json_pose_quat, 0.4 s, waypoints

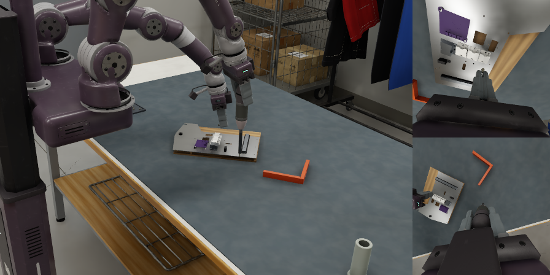R 472 -222 297, 29 -3 -96, -17 -98 -2, 36. L 618 44 75, 17 -14 -98, 62 78 -1, 2. Base. Camera -426 -1231 845, 54 71 -45, 80 -59 2
{"right": {"position": [0.472, -0.222, 0.297], "rotation": [0.005, 0.985, -0.087, 0.146], "gripper": 0.036}, "left": {"position": [0.618, 0.044, 0.075], "rotation": [0.102, 0.328, 0.938, -0.040], "gripper": 0.002}, "base": [0.000, 0.000, 0.000]}

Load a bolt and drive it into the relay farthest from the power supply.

{"right": {"position": [0.536, -0.219, 0.277], "rotation": [0.002, 0.985, -0.090, 0.146], "gripper": 0.027}, "left": {"position": [0.575, 0.087, 0.075], "rotation": [0.078, 0.142, 0.986, -0.023], "gripper": 0.000}, "base": [0.000, -0.001, 0.000]}
